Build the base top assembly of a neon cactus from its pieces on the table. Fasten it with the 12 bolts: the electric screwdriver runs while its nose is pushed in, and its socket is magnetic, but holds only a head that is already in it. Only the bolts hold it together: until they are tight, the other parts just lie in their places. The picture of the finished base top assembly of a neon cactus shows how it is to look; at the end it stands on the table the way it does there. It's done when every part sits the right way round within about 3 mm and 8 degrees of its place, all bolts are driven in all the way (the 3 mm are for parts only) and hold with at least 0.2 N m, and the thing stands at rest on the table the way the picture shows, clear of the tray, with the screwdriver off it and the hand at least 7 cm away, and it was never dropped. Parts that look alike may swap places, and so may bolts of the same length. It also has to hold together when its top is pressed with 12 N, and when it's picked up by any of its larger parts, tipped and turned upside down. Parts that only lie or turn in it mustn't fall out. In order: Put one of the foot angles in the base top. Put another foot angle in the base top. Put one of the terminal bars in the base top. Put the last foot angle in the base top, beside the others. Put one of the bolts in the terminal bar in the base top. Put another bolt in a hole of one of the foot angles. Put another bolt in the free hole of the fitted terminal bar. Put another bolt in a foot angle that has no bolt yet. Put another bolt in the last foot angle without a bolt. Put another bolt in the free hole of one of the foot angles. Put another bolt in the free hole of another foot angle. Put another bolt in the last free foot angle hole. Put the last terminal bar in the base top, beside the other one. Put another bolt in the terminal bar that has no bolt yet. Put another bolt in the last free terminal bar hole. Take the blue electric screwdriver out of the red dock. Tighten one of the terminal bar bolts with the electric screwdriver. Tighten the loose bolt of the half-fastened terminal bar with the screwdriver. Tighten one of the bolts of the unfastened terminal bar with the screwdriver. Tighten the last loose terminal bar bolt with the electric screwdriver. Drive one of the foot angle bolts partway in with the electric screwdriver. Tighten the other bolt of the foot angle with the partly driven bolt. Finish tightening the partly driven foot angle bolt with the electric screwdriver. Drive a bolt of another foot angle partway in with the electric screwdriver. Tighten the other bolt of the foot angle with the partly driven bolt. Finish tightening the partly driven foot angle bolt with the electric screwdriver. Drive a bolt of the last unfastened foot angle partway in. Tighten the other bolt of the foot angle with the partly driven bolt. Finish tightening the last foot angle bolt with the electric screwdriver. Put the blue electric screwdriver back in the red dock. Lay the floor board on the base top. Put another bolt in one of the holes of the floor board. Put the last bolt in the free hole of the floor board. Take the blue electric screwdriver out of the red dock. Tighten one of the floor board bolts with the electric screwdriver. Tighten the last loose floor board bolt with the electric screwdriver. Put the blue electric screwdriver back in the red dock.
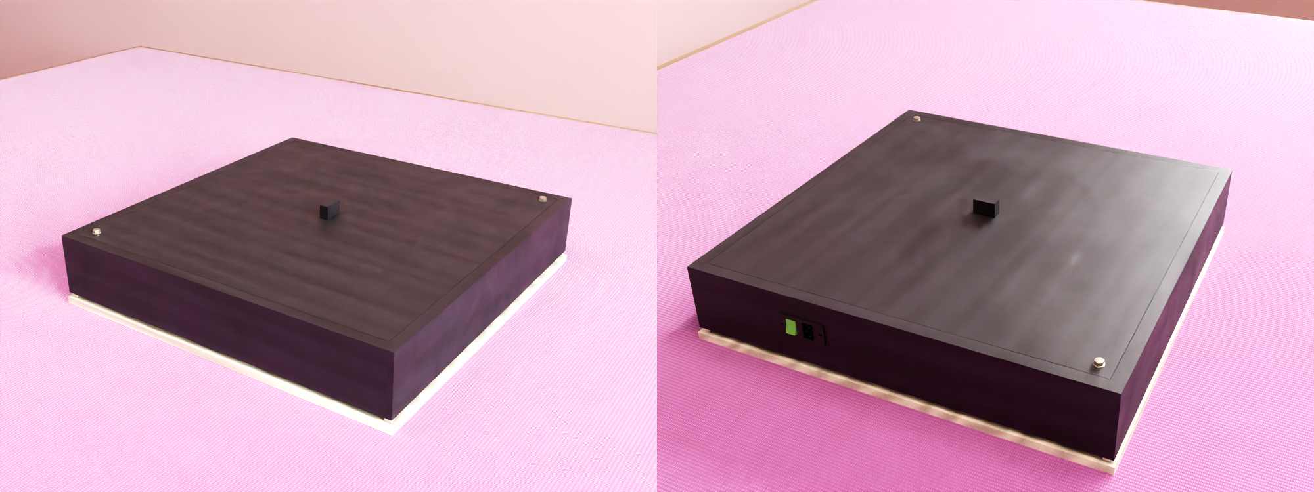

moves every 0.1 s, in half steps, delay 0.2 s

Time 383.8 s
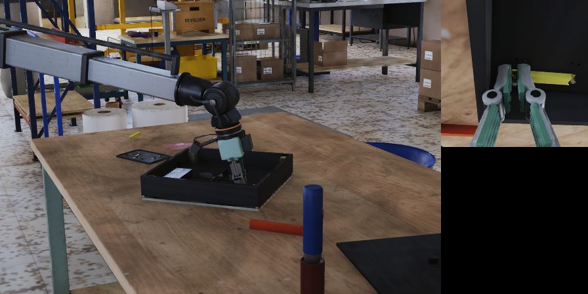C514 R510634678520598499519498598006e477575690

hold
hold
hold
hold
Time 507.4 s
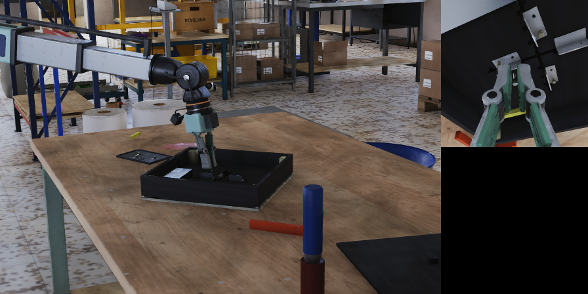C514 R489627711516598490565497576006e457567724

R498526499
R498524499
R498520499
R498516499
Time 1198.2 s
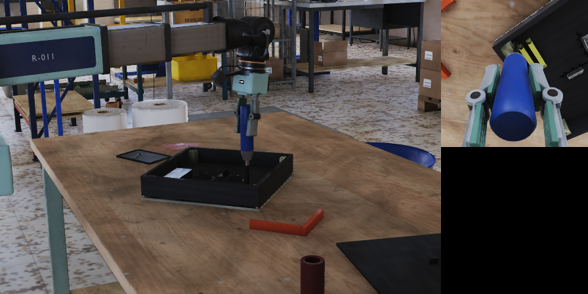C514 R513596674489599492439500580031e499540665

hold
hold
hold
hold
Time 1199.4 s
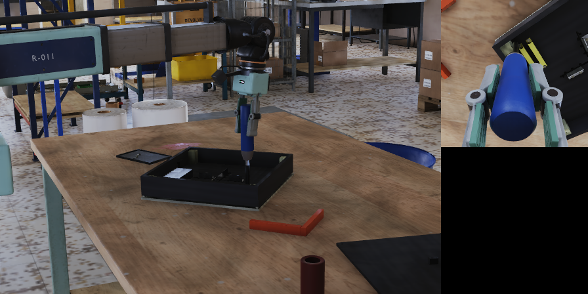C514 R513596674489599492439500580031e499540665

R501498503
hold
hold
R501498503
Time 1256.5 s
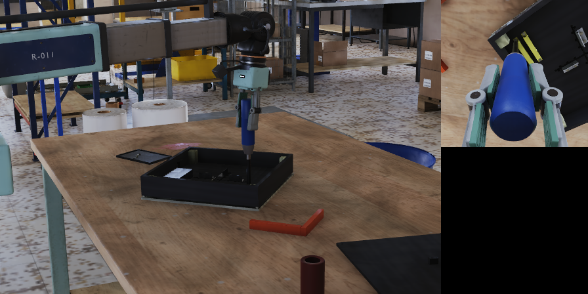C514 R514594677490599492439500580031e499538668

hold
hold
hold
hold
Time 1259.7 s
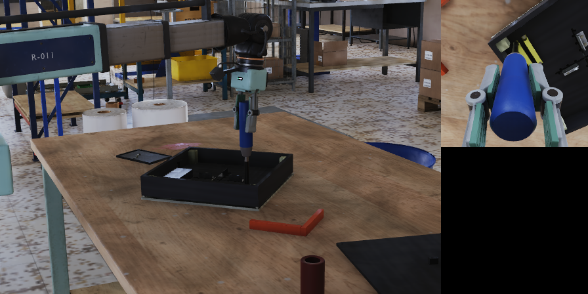C514 R513595676490599492439500580031e498539667

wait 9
R497502501
hold
hold
hold
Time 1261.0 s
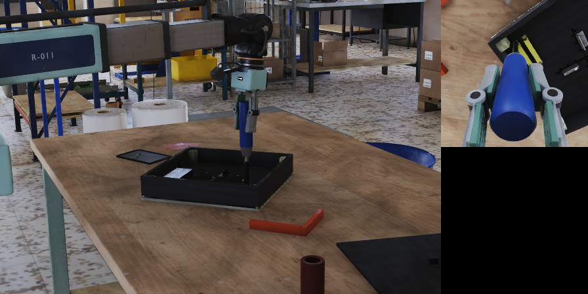C514 R513595676490599492439500580031e498539667

hold
hold
hold
hold
hold
hold
hold
hold
hold
hold
hold
hold
hold
hold
R500500500
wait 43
R499498502
hold
R499496502
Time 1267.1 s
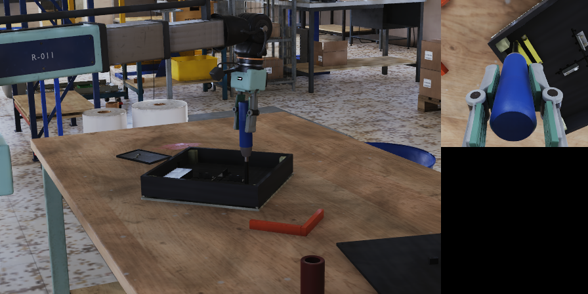C514 R513595676490599492439500580031e498539667

R500494500
hold
R501494498
hold
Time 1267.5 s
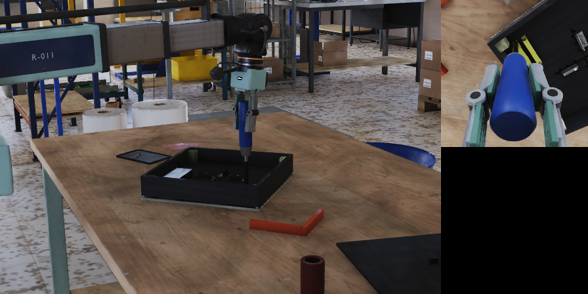C514 R512595677490599492439500580031e498539667

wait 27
R499498497
hold
hold
R500498500
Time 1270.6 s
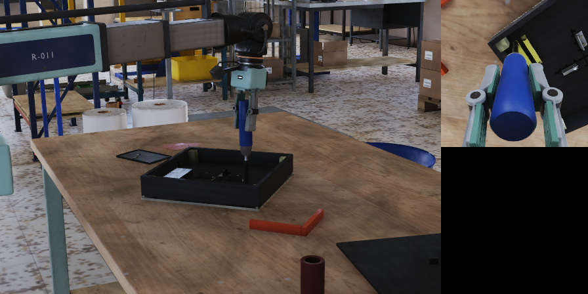C514 R512594676490599492439500580031e498538667

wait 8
R501498498
hold
R503498499
hold
hold
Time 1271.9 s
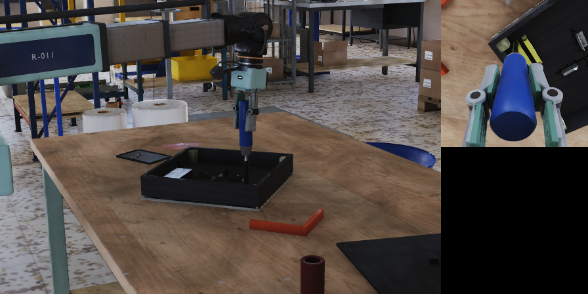C514 R513594676490599492439500580031e498538667

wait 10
R498498499
hold
hold
hold
hold
hold
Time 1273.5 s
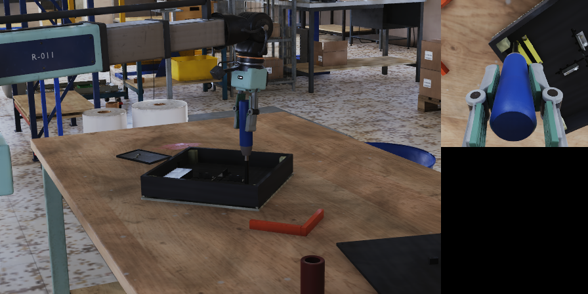C514 R513594676490599492439500580031e498538667

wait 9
R498500499
hold
R500502500
hold
R500502500
hold
R500502500
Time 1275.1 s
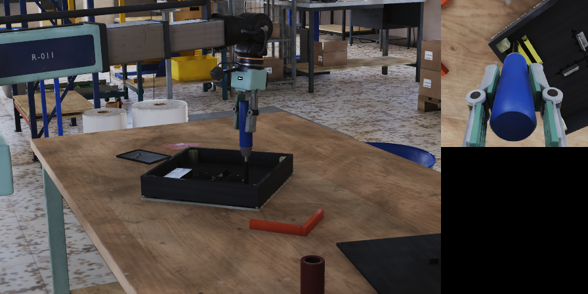C514 R513595676490599492439500580031e498539667

hold
hold
hold
hold
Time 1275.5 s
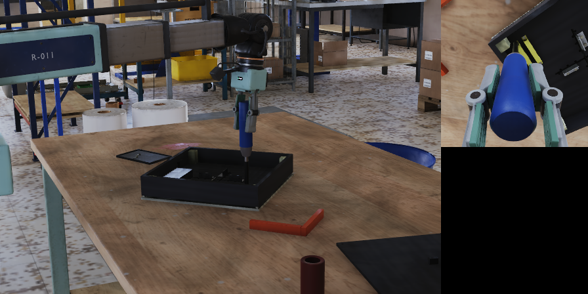C514 R513595676490599492439500580031e498539667

hold
hold
hold
hold
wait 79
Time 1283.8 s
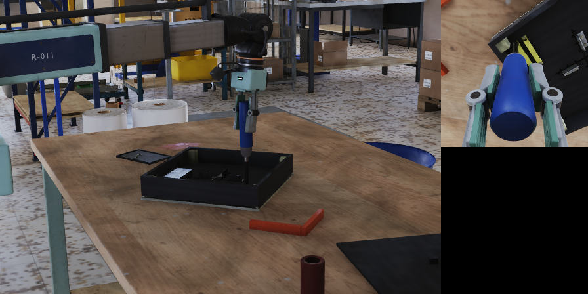C514 R513595676490599492439500580031e498539667

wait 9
R500500500
hold
R501500503
hold
hold
hold
hold
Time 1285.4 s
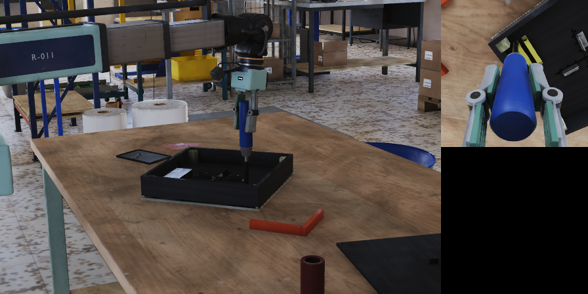C514 R513595676490599492439500580031e498539667

R500498500
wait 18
R502498501
hold
hold
hold
hold
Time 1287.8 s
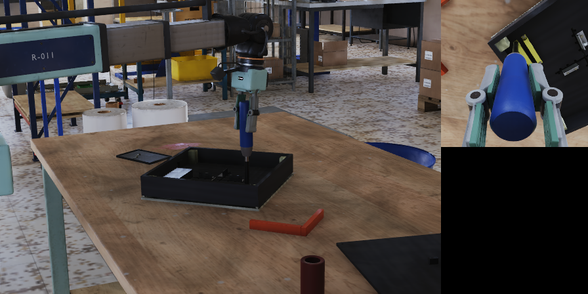C514 R513595677490599492439500580031e498539667

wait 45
R500500500
hold
R500502500
hold
hold
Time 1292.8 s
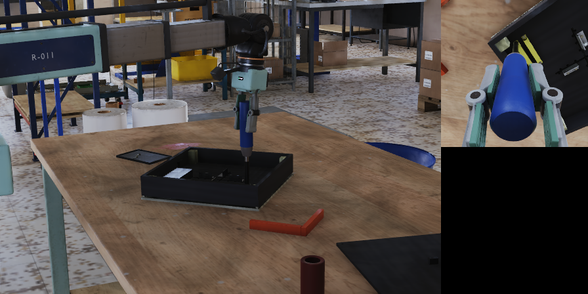C514 R513595677490599492439500580031e499539667

hold
R500500500
hold
hold
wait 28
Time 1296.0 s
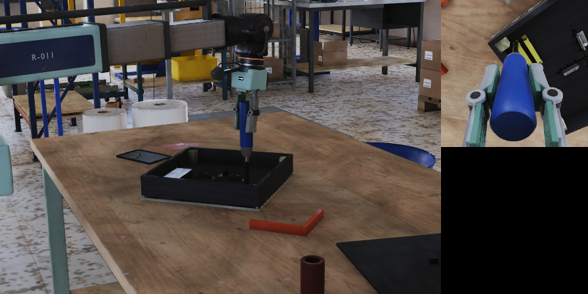C514 R513595677490599492439500580031e498539667

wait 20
R498500499
hold
hold
hold
hold
hold
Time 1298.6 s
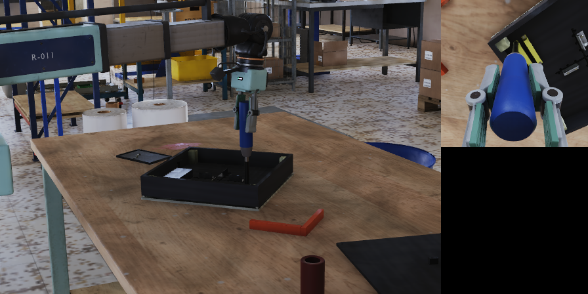C514 R513595676490599492439500580031e498539667

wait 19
R499500502
hold
hold
hold
hold
hold
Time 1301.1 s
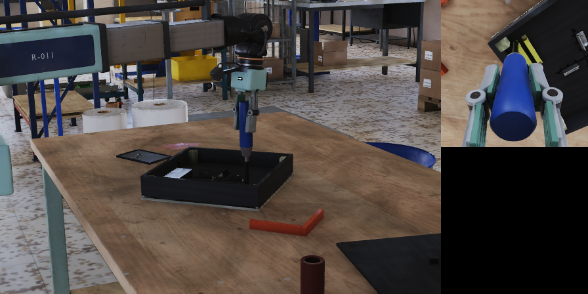C514 R513595677490599492439501580031e498539667

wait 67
R500500500
R503500499
hold
hold
hold
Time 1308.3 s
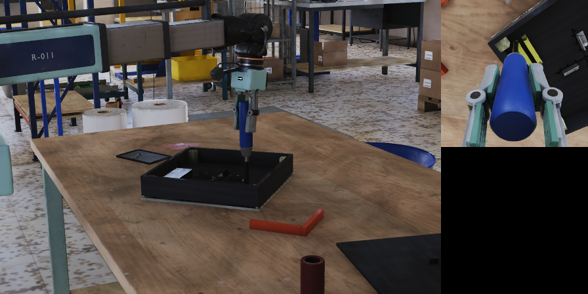C514 R513595677490599492439500580031e498539667

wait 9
R500504500
hold
R500506500
R500508500
hold
hold
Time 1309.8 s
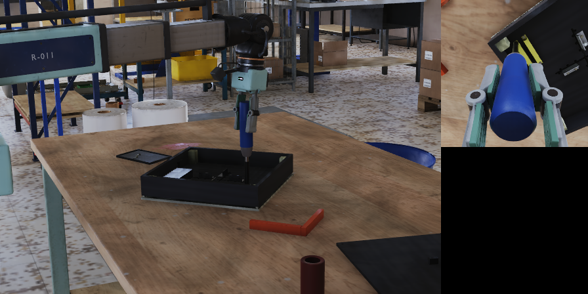C514 R513595676490599492439500580031e499539667

hold
hold
R502504501
R500506500
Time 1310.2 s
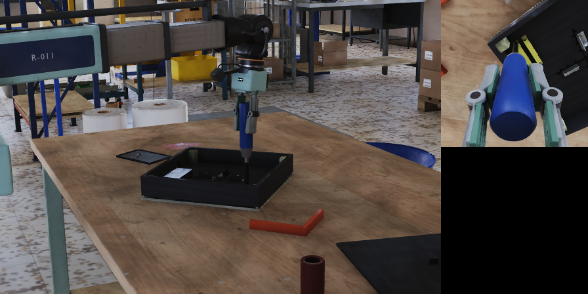C514 R513595676490599492439500580031e499539667

hold
R500508500
hold
hold
hold
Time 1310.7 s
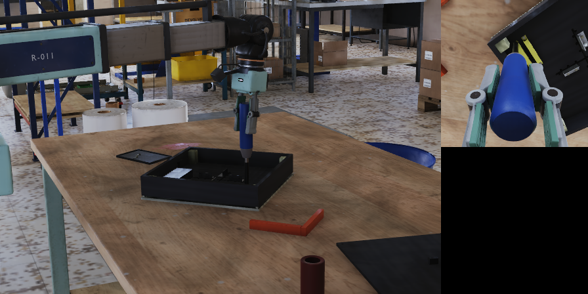C514 R513596676490599492439500580031e499540667

hold
hold
R502508501
hold
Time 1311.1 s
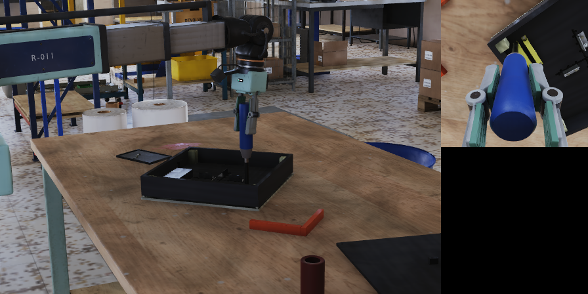C514 R513596676490599492439500580031e499540667

hold
hold
hold
hold
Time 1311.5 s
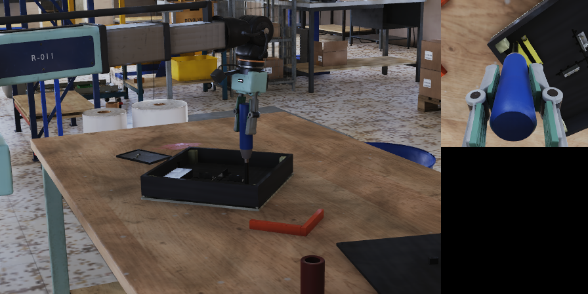C514 R513596676490599492439500580031e499540667

hold
hold
hold
hold
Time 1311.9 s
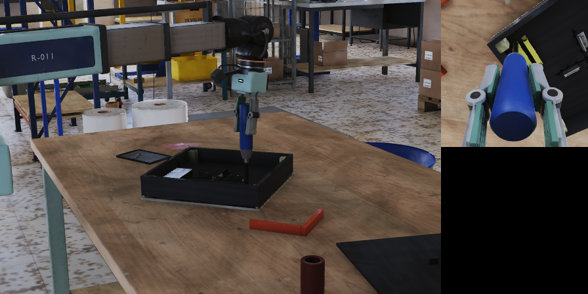C514 R513596676490599492439500580031e499540667

hold
hold
hold
hold
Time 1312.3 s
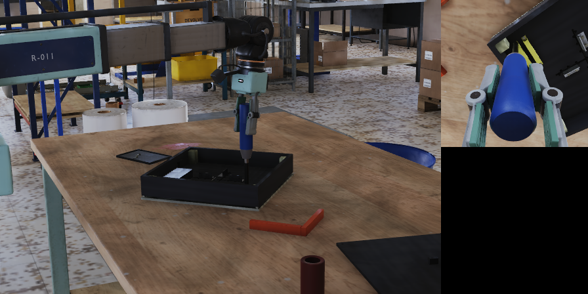C514 R513596676490599492439500580031e499540667

hold
R500508500
hold
hold
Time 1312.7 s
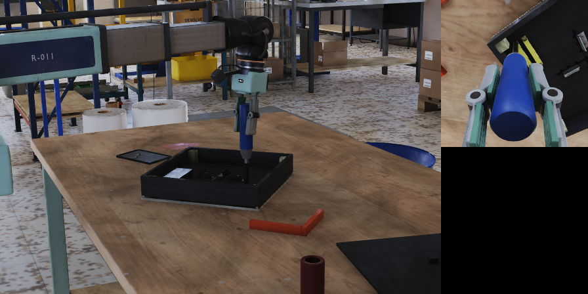C514 R513596677490599492439500580031e499540667

hold
hold
R502508501
hold
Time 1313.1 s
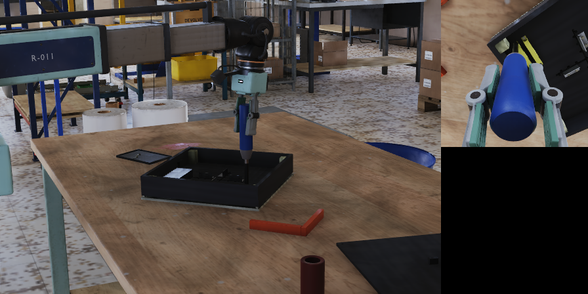C514 R513596676490599492439500580031e499540667

hold
hold
hold
R500508500
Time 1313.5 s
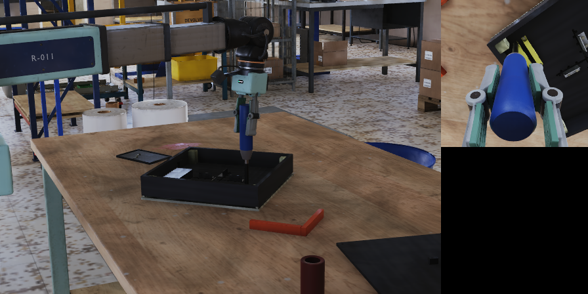C514 R513597676490599492439500580031e499541667

hold
hold
hold
hold
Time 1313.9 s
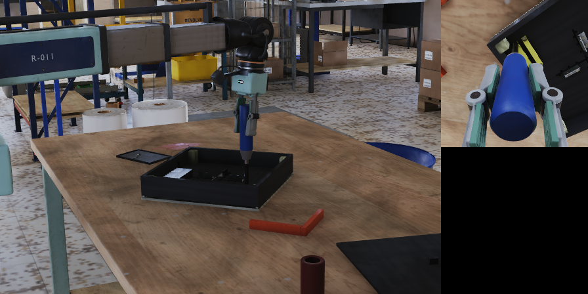C514 R513597676490599492439500580031e499541667

R503508499
hold
hold
hold
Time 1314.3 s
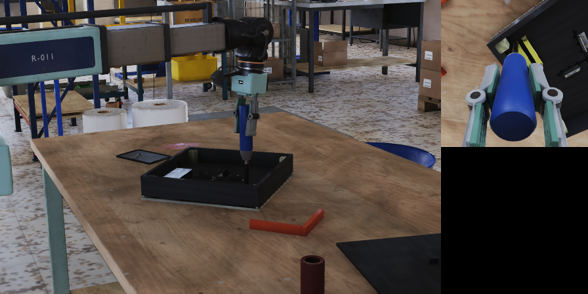C514 R513597676490599492439500580031e499541667

hold
hold
hold
hold
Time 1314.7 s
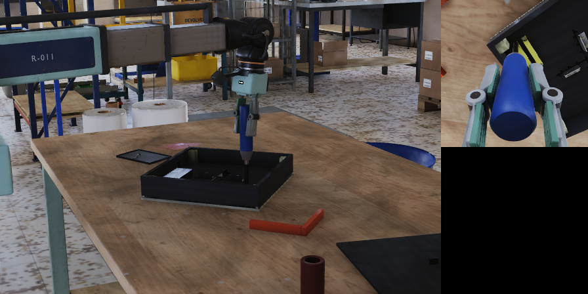C514 R513597676489599492439500580031e499541667

hold
hold
hold
R500508500
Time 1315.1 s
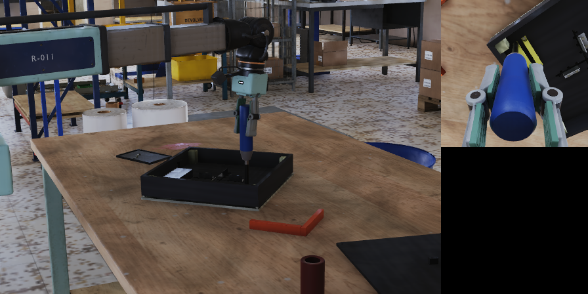C514 R513597676489599492439500579031e499541667

hold
hold
R502508501
hold
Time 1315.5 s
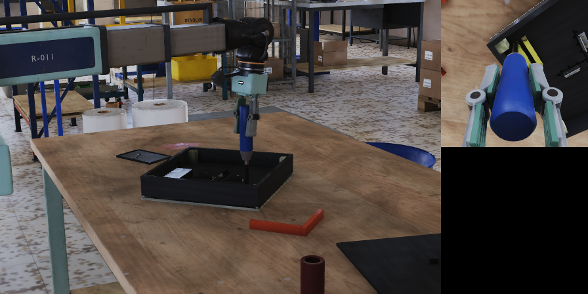C514 R513597676489599492439500579031e499541667

R502510501
hold
hold
hold
hold
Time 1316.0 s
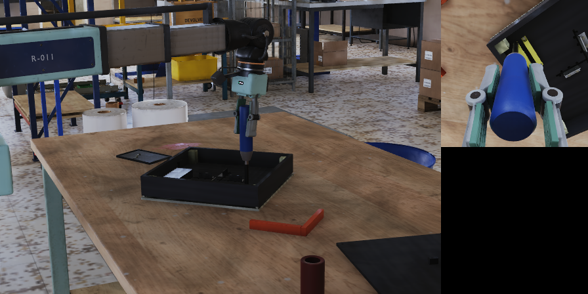C514 R513597676490599492439500580031e499541667

hold
hold
hold
hold
R500510500
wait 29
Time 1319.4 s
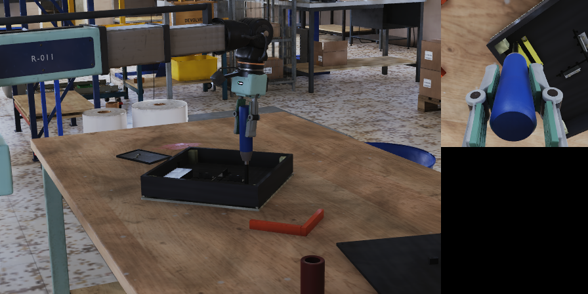C514 R513597676490599492439500580031e498541667

hold
hold
hold
hold
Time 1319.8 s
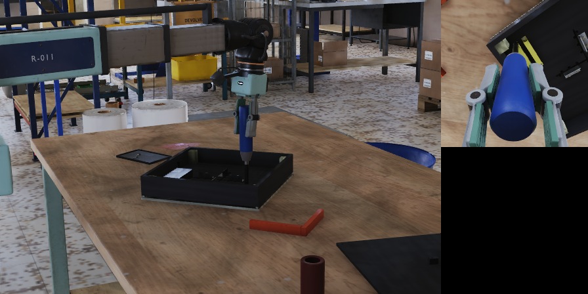C514 R513597676490599492439500580031e498541667

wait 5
R503506499
R503502499
R503496499
R500492500
R500488500
R501484498
R501478498
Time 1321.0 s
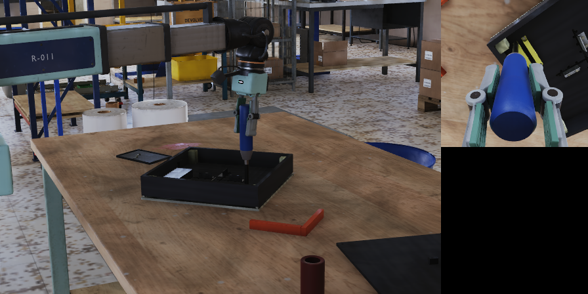C514 R513597676489599492439500580031e499540667

R500472500
R499474506
R497476517
R497474533
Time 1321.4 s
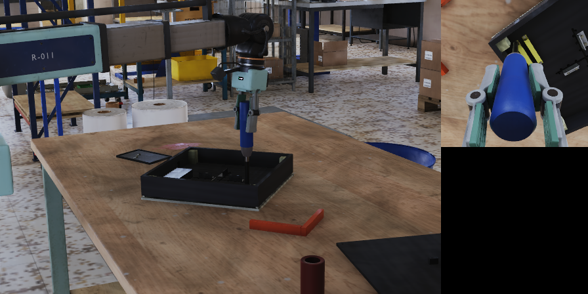C514 R513594676490599492439500580031e498538667

R496474551
R494476575
R493480597
R492484615
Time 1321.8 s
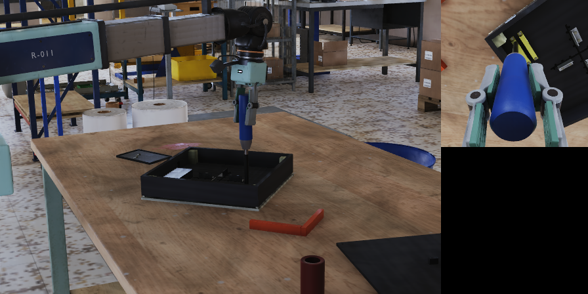C514 R513590680490599492439500580031e498535670

R494490625
R493498622
R493506613
R493512593
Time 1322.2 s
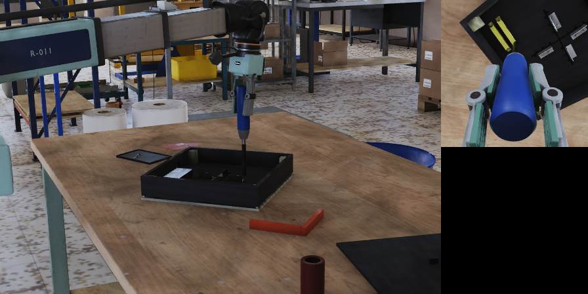C514 R512588696490599492439501580031e499533685

R495514570
R497516546
R499516530
R500514516
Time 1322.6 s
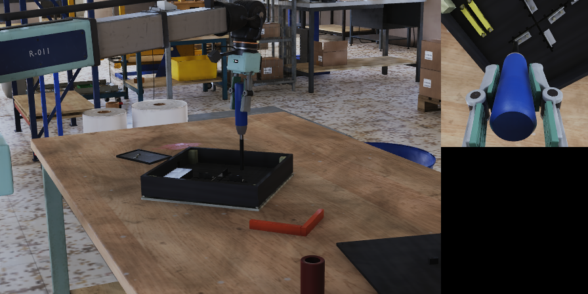C514 R511589711490599492439500580031e499534699

R501512507
hold
hold
hold
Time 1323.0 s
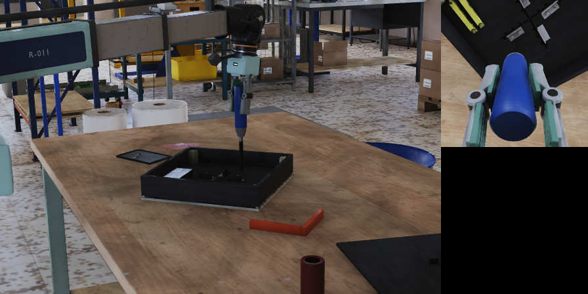C514 R511592715490599492439500580031e499536703

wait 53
R499498497
R496498491
R494498485
R494498483
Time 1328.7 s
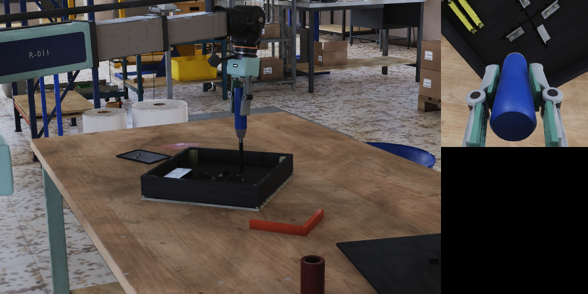C514 R511593715490599492439500580031e499537703

R495500484
R495502488
R496506491
R498506496
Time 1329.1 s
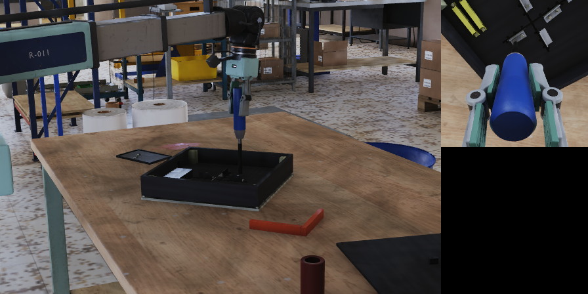C514 R510593713490599492439500580031e498537701

hold
R500502500
hold
hold
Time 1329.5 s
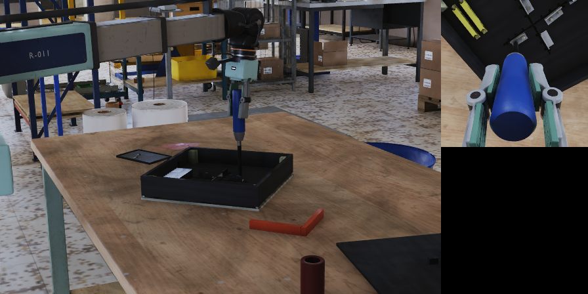C514 R509594712490599492439500580031e497538700

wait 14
R500500500
hold
R500502500
hold
hold
